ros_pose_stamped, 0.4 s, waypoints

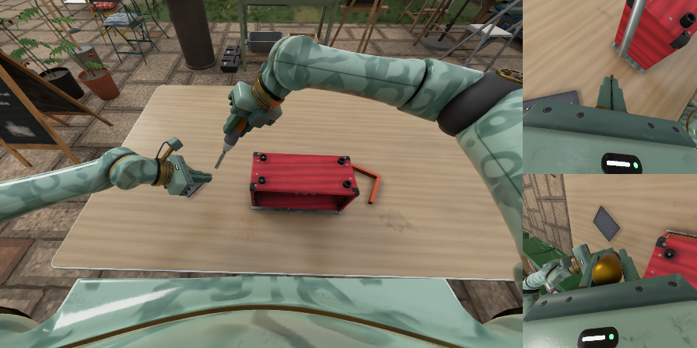R 482 70 272, 6 60 -80, 28 -78 -57, 34. L 425 171 127, 34 -59 -73, -87 -50 0, 2. Base. Head 0 57. Camera 140 0 590, 54 0 -84, 0 -100 0
right_pose: {position: {x: 0.4820, y: 0.0696, z: 0.2720}, orientation: {x: -0.939, y: -0.125, z: -0.072, w: 0.311}}
right_gripper: {position: 0.0338}
left_pose: {position: {x: 0.4253, y: 0.1706, z: 0.1274}, orientation: {x: 0.806, y: -0.465, z: 0.316, w: 0.185}}
left_gripper: {position: 0.0016}
base: {forward: 0.0000, left: 0.0000, turn_left: 0.000}
head: {pan: 0.000, tilt: 0.996}

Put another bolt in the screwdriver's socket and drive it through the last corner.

right_pose: {position: {x: 0.4799, y: 0.0736, z: 0.2636}, orientation: {x: -0.940, y: -0.124, z: -0.071, w: 0.310}}
right_gripper: {position: 0.0238}
left_pose: {position: {x: 0.4243, y: 0.1685, z: 0.1291}, orientation: {x: 0.801, y: -0.467, z: 0.325, w: 0.189}}
left_gripper: {position: 0.0000}
